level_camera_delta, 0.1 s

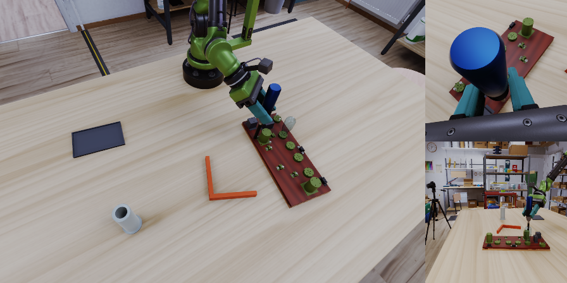R 183 444 404, 70 65 -29, -38 0 -93, 36. Camera 588, 6 83 56, 100 -7 0

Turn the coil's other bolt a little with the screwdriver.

R500497500500500500464
